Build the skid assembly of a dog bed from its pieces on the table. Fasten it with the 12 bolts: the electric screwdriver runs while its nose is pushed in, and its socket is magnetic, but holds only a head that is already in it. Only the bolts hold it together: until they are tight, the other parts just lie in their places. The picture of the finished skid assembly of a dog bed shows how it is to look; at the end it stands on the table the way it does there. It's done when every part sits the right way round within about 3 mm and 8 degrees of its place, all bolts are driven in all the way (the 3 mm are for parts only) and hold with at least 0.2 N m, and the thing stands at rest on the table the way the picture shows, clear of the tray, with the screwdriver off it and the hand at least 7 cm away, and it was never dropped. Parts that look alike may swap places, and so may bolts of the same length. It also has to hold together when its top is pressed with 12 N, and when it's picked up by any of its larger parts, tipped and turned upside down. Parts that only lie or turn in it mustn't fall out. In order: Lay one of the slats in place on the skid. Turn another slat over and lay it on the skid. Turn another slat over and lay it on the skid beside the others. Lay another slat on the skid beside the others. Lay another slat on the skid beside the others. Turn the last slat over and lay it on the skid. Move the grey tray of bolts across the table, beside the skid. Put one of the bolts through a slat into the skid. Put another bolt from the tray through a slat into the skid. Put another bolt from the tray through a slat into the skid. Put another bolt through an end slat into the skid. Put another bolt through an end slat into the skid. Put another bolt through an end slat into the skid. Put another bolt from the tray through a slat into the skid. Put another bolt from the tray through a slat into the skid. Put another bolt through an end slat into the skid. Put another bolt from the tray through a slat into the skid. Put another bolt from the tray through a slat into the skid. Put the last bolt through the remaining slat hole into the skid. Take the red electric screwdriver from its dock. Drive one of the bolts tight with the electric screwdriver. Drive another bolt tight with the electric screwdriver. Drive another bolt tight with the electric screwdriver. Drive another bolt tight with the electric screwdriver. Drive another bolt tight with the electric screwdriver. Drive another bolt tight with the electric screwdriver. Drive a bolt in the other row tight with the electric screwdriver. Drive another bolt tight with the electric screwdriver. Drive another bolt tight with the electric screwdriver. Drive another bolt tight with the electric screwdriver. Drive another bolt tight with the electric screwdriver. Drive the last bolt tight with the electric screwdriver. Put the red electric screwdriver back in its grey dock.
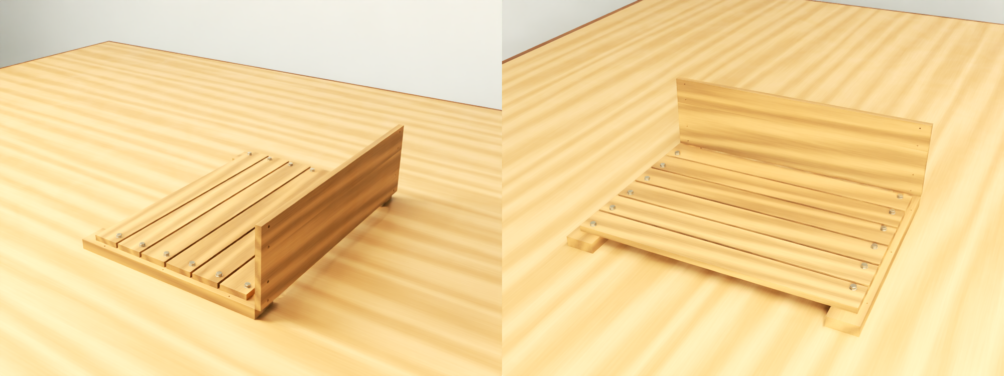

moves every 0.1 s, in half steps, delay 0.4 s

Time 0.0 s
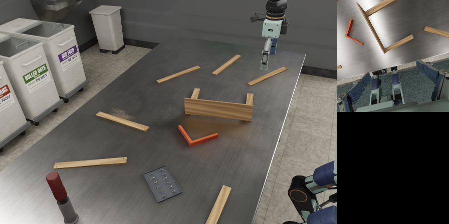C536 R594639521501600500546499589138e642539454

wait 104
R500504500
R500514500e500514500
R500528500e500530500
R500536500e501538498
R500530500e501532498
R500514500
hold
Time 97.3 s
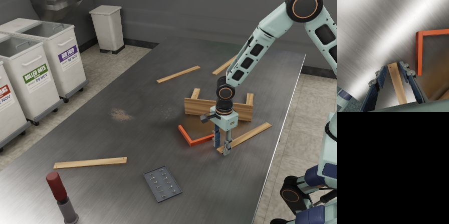C536 R543705470500600501446499584047e594562462

R580492550
R575496548
R565500545
R553504537
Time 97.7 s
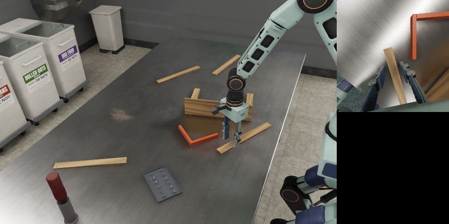C536 R557701480499600501446499584047e605557466

R542508527
R521514511
R508518503
R501512498
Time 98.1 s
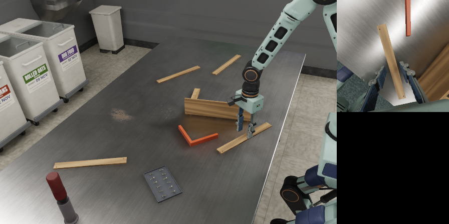C536 R572701489499600500446499584047e613555470

hold
hold
hold
hold
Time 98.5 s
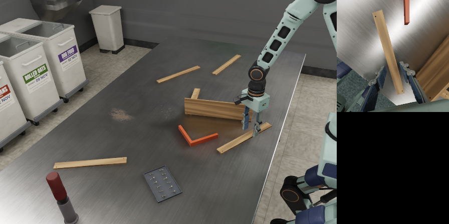C536 R577703492499600500446499584047e612556472

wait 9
R499502502
R499506502
R500510500
R500510500
R500510500
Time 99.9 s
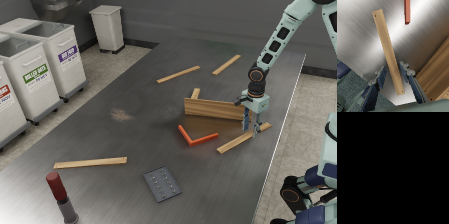C536 R577704492500600501446499584047e612556472

R500510500
R502510501
R502510501
R500508500
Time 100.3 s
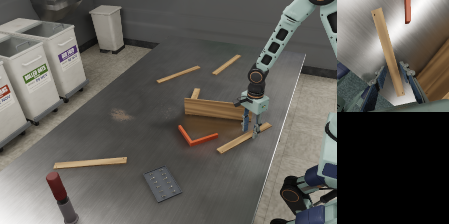C536 R577705492500600501446499584047e610557473

R500500500
hold
hold
hold
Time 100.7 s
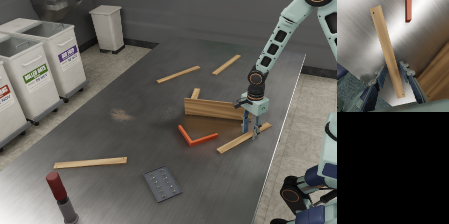C536 R577707492500600500446499584047e609558474

hold
hold
R500502500500500500469
hold
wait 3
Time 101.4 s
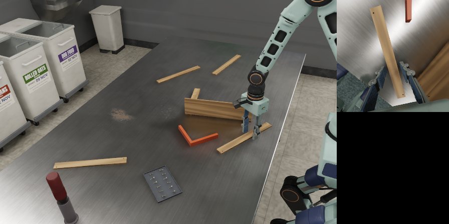C536 R577707492500600501446499584047e609558474

hold
hold
hold
hold
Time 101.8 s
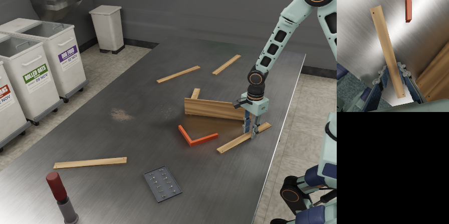C536 R577707492500600500446500584030e609558474

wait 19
R500500500
R499490497
R497478495
R497454495
R497436497500502500500
R494420504498506499500
R492412516497508497500
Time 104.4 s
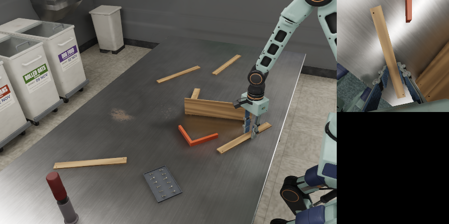C536 R577706492500600501446499584030e611556472

R489412534497514497500
R485420552494522498500
R482434568492530497500
R480450580492534497500
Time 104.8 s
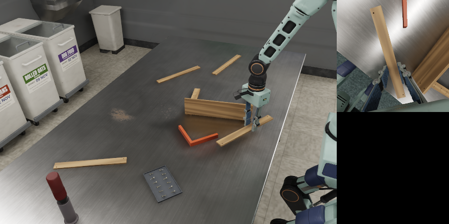C536 R576693491499600501448499585030e619551466

R478468585492536497500
R477484587492536497500
R475498589494536498500
R474512590494536500500
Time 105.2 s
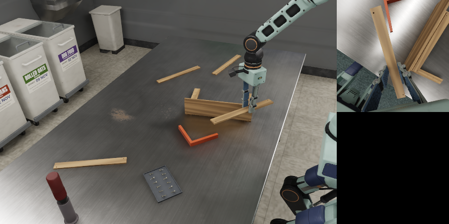C536 R572675504501600496464504593030e624549465

R473528588494536500500
R476542585493536502500
R476558578495532503500
R476570570497528503500
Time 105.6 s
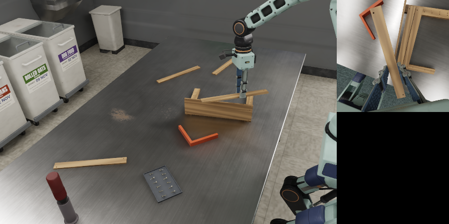C536 R568671520502600491487509599030e619554475

R482576555497524501500
R487576540499518502500
R492568525501510503500
R496558511501504503500
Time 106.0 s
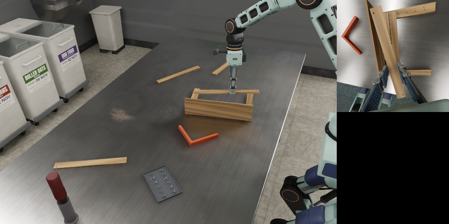C536 R562680538499599485513516598030e610566490

R497540501
R499526497
R499510496500500500500
hold
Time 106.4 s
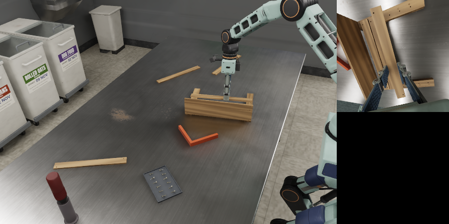C536 R559697548496598483526518595030e605580501

R500500500
hold
hold
hold
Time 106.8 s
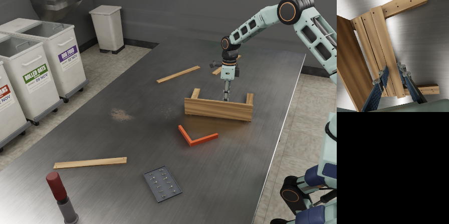C536 R559702547495598483527518595030e604581502

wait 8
R500502500
R500504500
R501506498
R501506498
hold
hold
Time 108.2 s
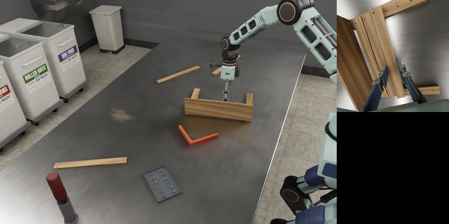C536 R559702547495598483527518595030e604582502

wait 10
R500500500500500500515
R500500500500500500507
hold
hold
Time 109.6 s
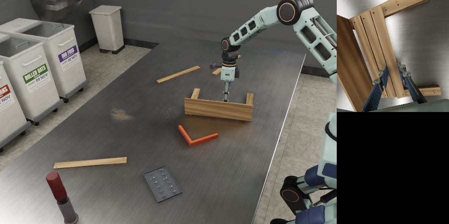C536 R559703547495598483526518595030e604582503

hold
hold
hold
hold
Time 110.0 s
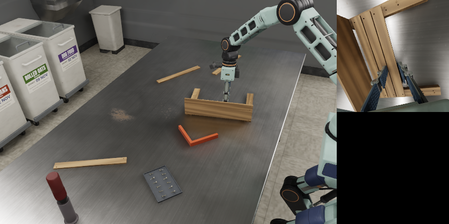C536 R559703547495598483526518595037e604582503

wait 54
R500498500
R501490503
R503478505
R503456509
R502436513
R499418516500502500500
R496414513499504497500
R485426501499510496500
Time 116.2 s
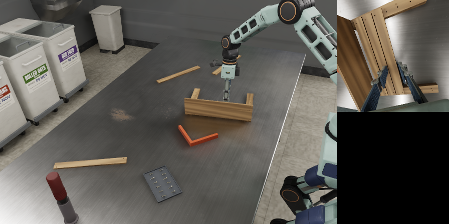C536 R559700548495598483527518595037e605581502

R470444488498518493500
R455468472497526491500
R442484464496532488500
R440494459496534488500
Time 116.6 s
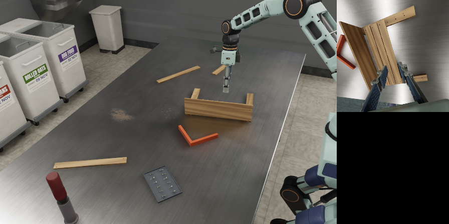C536 R558681551496599483531517594037e607574498

R440500459496536488510
R441502457494536487500
R437502456493536489500
R436500458493536489500
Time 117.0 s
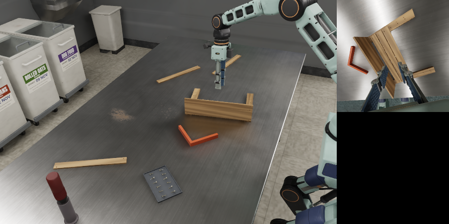C536 R547676544500598481552516584037e600576493

R438500458491536489500
R438504458491536490500
R436508458490536492500
R436506458490536492500
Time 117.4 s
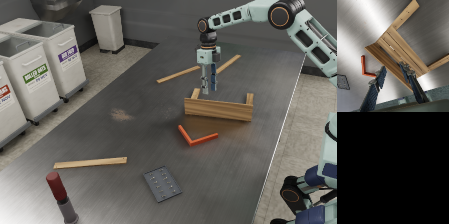C536 R535676536503597477572514568047e593580491

R434504457487536494500
R434504457487536494500
R434506459487536496500
R434508459489536496500
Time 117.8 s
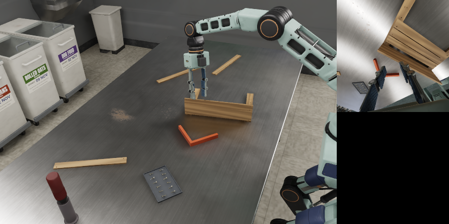C536 R522677526503595470588512546047e585588490

R434508459489536496500
R432508456486536497500
R432510456485536499500
R434510459485536499500
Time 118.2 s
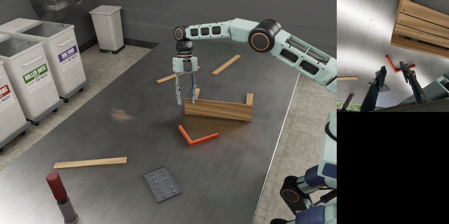C536 R508678517499592461598510519047e578599490

R434510459485536501500
R436514459487536502500
R436512458487536502500
R436510458486536504500
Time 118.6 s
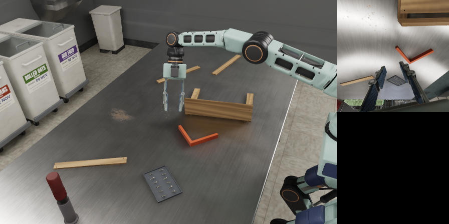C536 R493680508490588454599507492047e574609490

R434512459488536504500
R433510461487536506500
R433510461487536506500
R433514461489538507500
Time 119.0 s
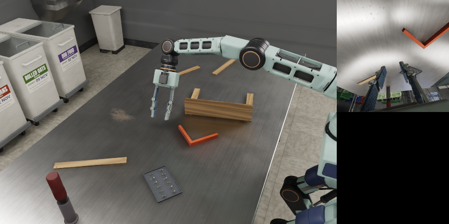C536 R478683497475582449592505462047e570614487

R431516460489538507500
R430516462489536509500
R433516461490536511500
R435516461492536512500
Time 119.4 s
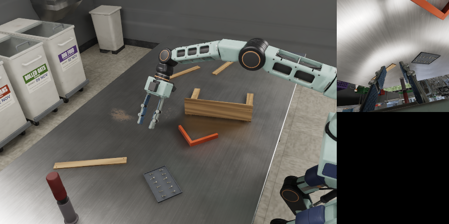C536 R465686490461577450581503441047e569612484

R434514459492536510500
R434518459492538510500
R435520455494538513500
R434520457496536513500
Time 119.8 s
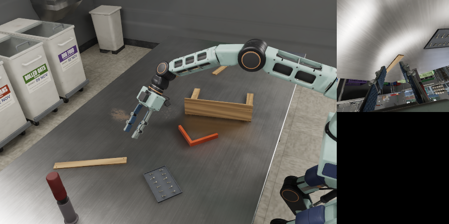C536 R449690480441569458559502419047e566610477

R434522459496536513500
R436526459496536513500
R441526461498534512500
R449530468499528510500
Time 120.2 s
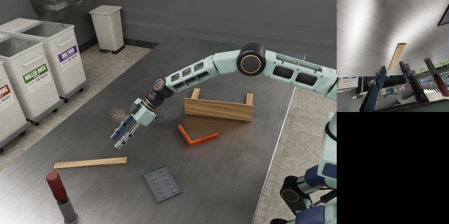C536 R437693471428563471538500408047e564611472

R458532473499522510500
R475530487500514506500
R489522496
R496512499
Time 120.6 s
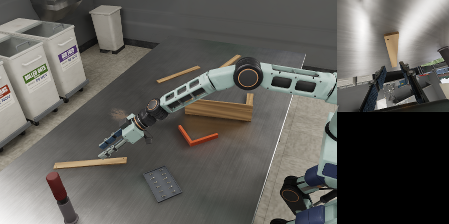C536 R422699462417555489512499401047e558622460

hold
hold
hold
hold
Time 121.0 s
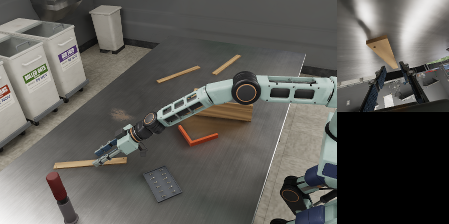C536 R419704460415553494506499400047e557629457

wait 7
R500502500
R499506502
R499510502
R500512500
R500510500
R499510502
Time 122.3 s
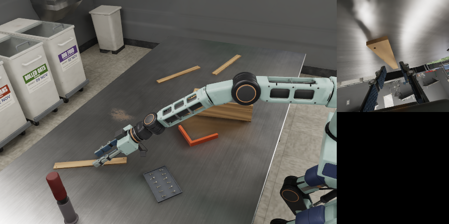C536 R419705460415553495506499400047e557630457

R500510500
R500510500
R500500500
hold
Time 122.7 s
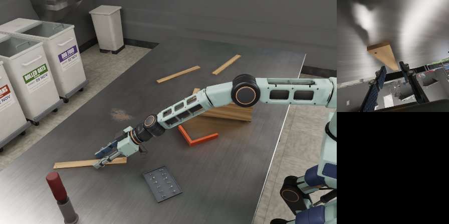C536 R419707460415553495506499400047e557632457

hold
hold
hold
hold
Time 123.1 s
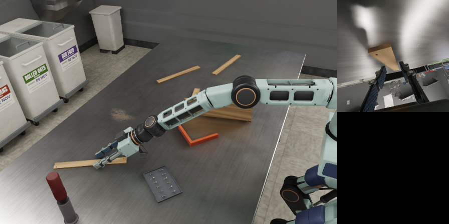C536 R419707460415553495506499400047e557633457

R500500500500500500469
R501500498
hold
hold
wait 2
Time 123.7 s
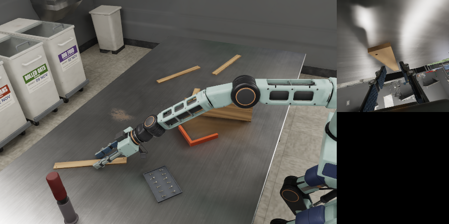C536 R419707460415553495506499400046e557633457

hold
hold
hold
hold
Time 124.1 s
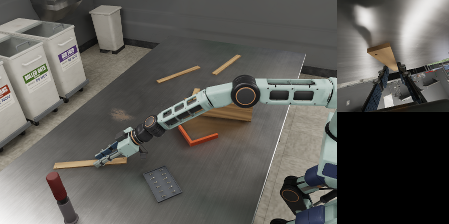C536 R419707460415553495506499400030e557632457

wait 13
R500498500
R500490500
R504482506
R520478517500502500500
R533474522498502499500
R547468529496502499500
R561464537
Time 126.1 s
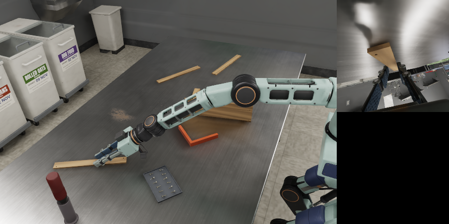C536 R419706461415553495506499400030e557630458

R572462549496502501500
R582466557496504501500
R586472558496504499500
R583478560496504499500
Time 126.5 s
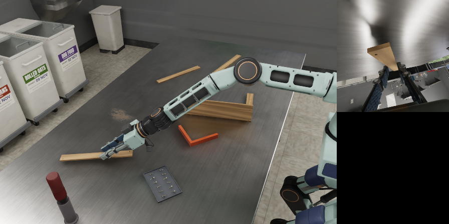C536 R427700466415553497503498400030e562624474

R585480560494504498500
R588480559494504498500
R588482557496504499500
R589484555496506499500
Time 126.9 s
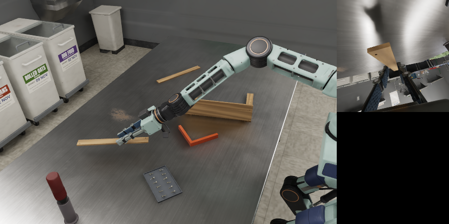C536 R444692478415553498500496400030e577617498

R588484557494506498500
R590484560494506498500
R589486561496504499500
R588488559496504501500
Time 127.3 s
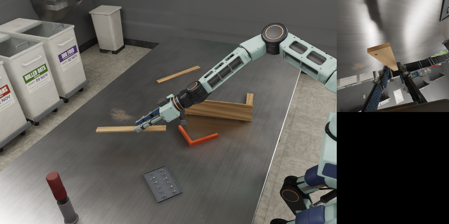C536 R465687491415553500495493400030e599611515

R589488561494506500500
R591488562494506498500
R591488562496506499500
R587490561496506501500
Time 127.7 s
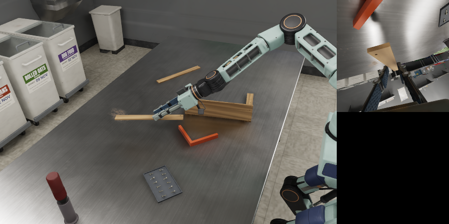C536 R484683504415553502492490401030e619606523

R587492561494506500500
R590492560
R592492560496506499500
R591492562496506501500
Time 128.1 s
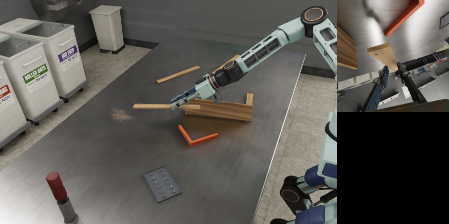C536 R501680515415553504488488402030e634603526

R589492561496506501500
R589492561496506501500
R590494560496506501500
R592494560496506501500
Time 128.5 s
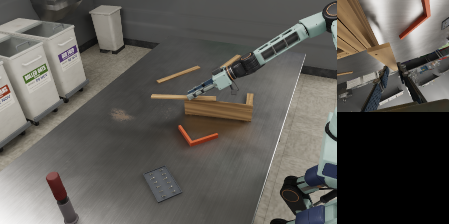C536 R522677530415552506483484403030e659598524

R588496559496506501500
R585498560496506501500
R580506556496504501500
R578514551497504501500e547514484
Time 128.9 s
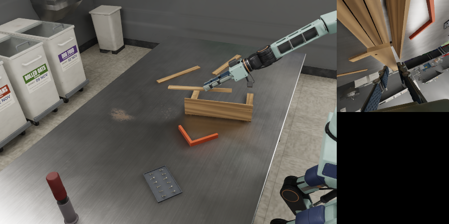C536 R542675543415552508479481404030e674595518

R564532541497506501500
R547552524
R525570508
R511578493500502500500
